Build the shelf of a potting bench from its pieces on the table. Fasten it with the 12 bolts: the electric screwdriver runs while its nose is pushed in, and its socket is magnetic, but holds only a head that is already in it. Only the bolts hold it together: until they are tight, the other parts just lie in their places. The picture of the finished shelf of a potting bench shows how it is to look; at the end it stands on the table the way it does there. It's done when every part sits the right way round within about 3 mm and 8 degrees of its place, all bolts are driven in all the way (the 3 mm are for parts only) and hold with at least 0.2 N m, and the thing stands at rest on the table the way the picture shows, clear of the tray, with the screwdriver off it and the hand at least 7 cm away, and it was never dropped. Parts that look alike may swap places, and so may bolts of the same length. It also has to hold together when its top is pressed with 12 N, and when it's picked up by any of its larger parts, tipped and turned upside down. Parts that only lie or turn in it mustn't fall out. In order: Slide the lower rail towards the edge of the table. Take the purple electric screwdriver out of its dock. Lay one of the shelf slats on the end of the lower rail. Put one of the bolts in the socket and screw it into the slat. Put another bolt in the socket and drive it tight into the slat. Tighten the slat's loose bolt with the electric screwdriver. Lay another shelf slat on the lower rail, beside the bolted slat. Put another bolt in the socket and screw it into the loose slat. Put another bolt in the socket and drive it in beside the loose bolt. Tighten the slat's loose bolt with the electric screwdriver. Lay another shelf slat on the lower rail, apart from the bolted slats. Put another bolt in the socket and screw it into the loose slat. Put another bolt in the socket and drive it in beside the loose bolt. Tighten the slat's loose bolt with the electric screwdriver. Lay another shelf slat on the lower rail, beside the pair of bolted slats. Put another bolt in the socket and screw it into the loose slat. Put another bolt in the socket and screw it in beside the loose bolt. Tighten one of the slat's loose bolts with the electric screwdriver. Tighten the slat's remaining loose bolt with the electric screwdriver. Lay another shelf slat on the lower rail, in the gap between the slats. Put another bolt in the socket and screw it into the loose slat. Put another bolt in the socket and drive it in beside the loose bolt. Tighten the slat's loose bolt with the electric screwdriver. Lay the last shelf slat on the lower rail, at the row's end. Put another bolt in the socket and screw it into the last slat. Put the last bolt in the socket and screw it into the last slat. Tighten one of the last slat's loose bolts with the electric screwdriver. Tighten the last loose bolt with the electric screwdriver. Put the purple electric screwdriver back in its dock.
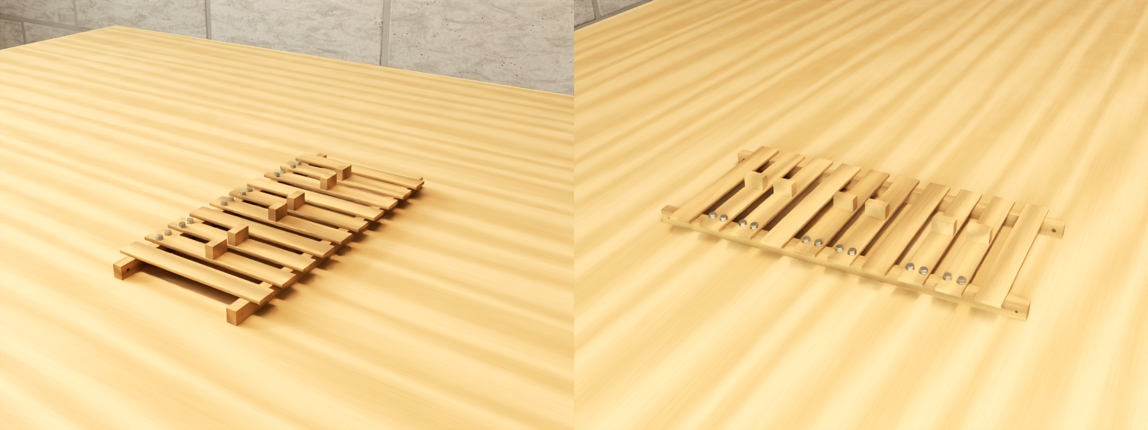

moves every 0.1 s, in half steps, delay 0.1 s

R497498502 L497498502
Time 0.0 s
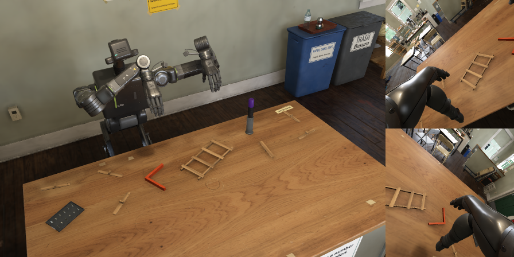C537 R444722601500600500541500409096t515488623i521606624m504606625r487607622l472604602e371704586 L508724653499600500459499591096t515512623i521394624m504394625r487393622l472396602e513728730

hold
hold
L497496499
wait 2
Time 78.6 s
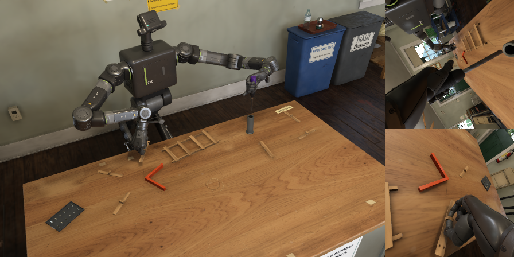C537 R421793603497598517478516404000t518536606i519555608m507544566r490542559l479541554e354731593 L568735641492535407599494489000t563403579i521461586m505468575r490471568l471454575e552732739

R600498541497472495500
R596500542495472496500
R594500543495472496500e599512500
R595498544495470496500 Lm500499495
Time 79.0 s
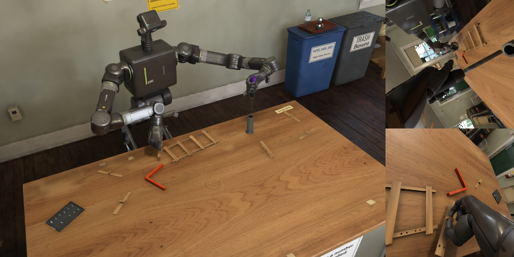C537 R441793611496599514497514401000t518536606i519555608m507544566r490542559l479541554e376736590 L568735641492534407599495489000t563403579i521461586m505468575r490471568l471454575e551732739

R596494546495470496500
R596492546495472496500
R599492547494472494500e597498520
R602494547494472494500
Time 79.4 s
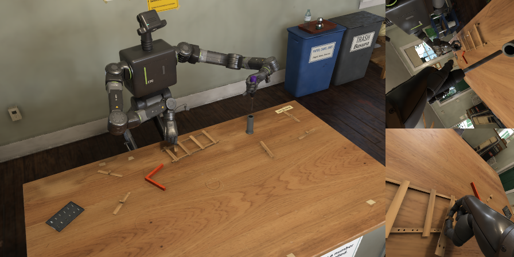C537 R460793620495599510517511402000t518536606i519555608m507544566r490542559l479541554e395737592 L568735641492534407599495489000t563403579i521461586m505468575r490471568l471455575e551732739

R603496549494472494500
R603496549494472494500e589496534
R601494546493472492500
R597496543493472492500
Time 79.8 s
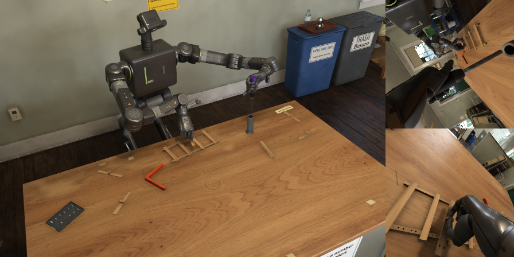C537 R481792629496600505536506407000t518536606i519555608m507544566r490542559l479541554e414737598 L568735641492535407599495489000t563403579i521461586m505468575r490471568l471455575e551732739

R588502539494474494500e564492539
R573510534494478494500
R543522519497486495500
R516532507
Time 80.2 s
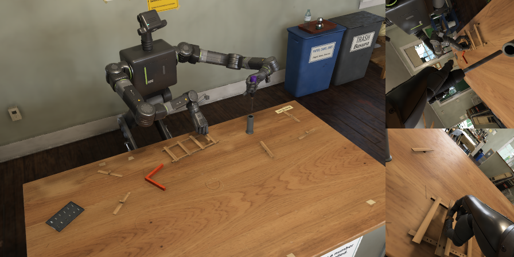C537 R499793637499600501552501415000t518536606i519555608m507544566r490542559l479541554e427735606 L568734641492534406599494489000t563403579i521461586m505468575r490471568l471455575e551732739

R497522499
hold
hold
hold
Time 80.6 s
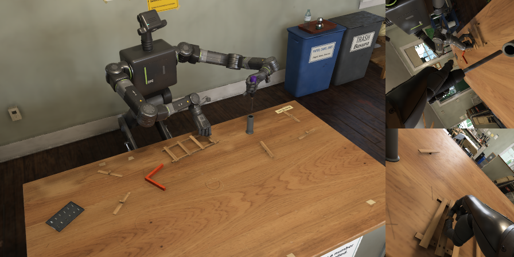C537 R502797638500600501554500416000t518536606i519555608m507544566r490542559l479541554e428737607 L568735641492535407599495489000t563403579i521461586m505468575r490471568l471455575e551732739

hold
hold
R497498499
hold
hold
hold
hold
hold
hold
hold
hold
hold
R498498501
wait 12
Rt501502499
hold
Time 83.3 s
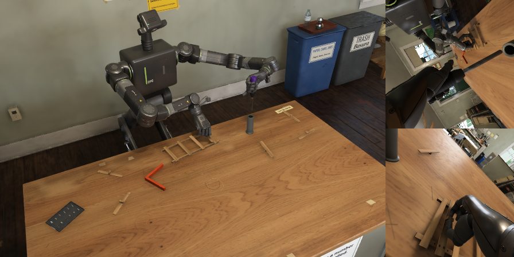C537 R502797638501600501554500416000t518536606i519555608m507544566r490542559l479541554e428738607 L568735641492534406599495489000t563403579i521461586m505468575r490471568l471455575e551732739

hold
hold
hold
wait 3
R496506498500504500500
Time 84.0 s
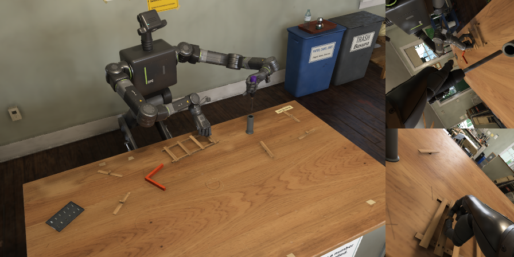C537 R502797638501600501554500416000t518535606i519554607m507544566r490542559l479541554e428738607 L568735641492534406599495489000t563403579i521461586m505468575r490471568l471455575e551732739

R496514493498506501500
R496520493498506501500
R497520495
R496520498
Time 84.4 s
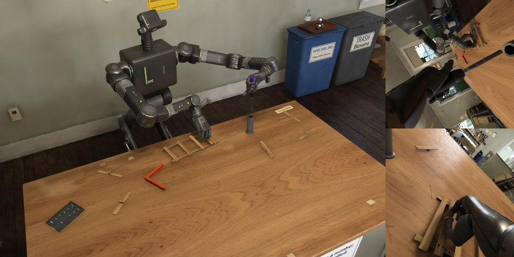C537 R502800637500600500551500414000t518535606i519554607m507544566r490542559l479541554e428739608 L568735641492534407599495489000t563403579i521461586m505468575r490471568l471455575e551732739

R496516498
R497508499
R497502499
hold
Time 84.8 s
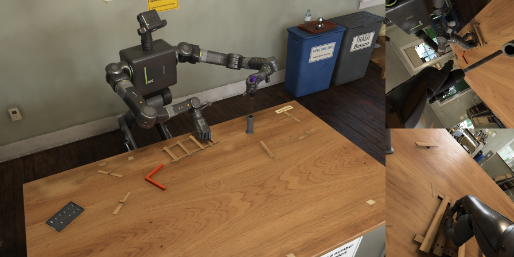C537 R501803636500600500551500414000t518535606i519554607m507544566r490542559l479541554e427741609 L568735641492534406599495489000t563403579i521461586m505468575r490471568l471455575e551732739

hold
hold
hold
hold
hold
hold
hold
Ri500498499
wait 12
Rt500503499
hold
hold
hold
hold
hold
R497492499
R497484499e504488495
R497482502
R496488505502498499500
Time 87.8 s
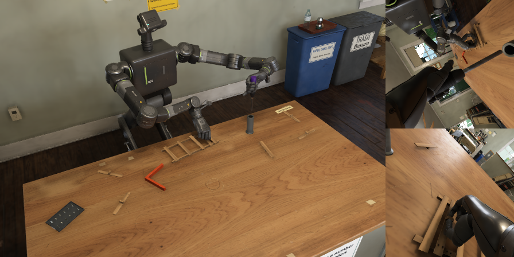C537 R501802636500600500551500414000t518536606i519555607m507544566r490542559l479541554e428740608 L568735641492534407599495489000t563403579i521461586m505468575r490471568l471455575e551732739

R496496505
R496500500500498500500
R496504500
R498506501
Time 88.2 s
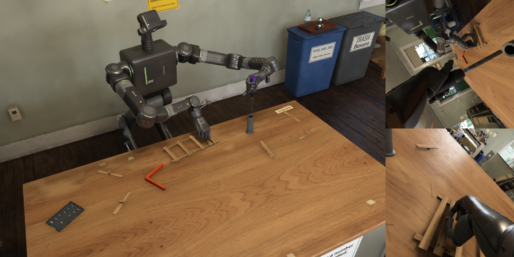C537 R501801636500600500552500415000t518536606i519555607m507544566r490542559l479541554e427739608 L568735641492534406599495489000t563403579i521461586m505468575r490471568l471455575e551732739

R498508501
R497506502
R497504502
hold
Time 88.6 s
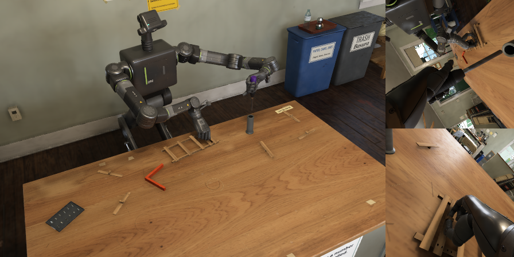C537 R501803637500600500552500415000t518535606i519555607m507544566r490542559l479541554e427740608 L568735641492534406599495489000t563403579i521461586m505468575r490471568l471455575e551732739

hold
hold
hold
hold
hold
hold
hold
hold
hold
hold
hold
hold
Rt500503499
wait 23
Rt500502499i500498499
Rt500501500i500499500
Rt500499500i500501500
Rt500498500i500502500
Rt500497501i500503500
Rt500497501i500503500
Rt500494500i499508500m500500502r500500501l500500501
